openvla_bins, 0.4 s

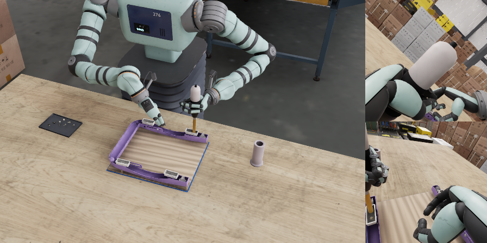R -73 2 1543, 39 53 75, 36 66 -66, 2, tips 15 29 91, 15 51 92, 5 36 62. L -1 -60 1535, -99 7 -13, -14 -67 73, 0, tips 13 -31 102, 17 -37 103, 4 -35 101. Base. Camera 1132, 1 -77 -64

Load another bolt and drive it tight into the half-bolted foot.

128 128 128 128 128 128 8 128 128 128 128 128 128 128 128 128 128 130 129 128 128 128 0 128 128 128 128 128 128 128 128 128 128 128 128
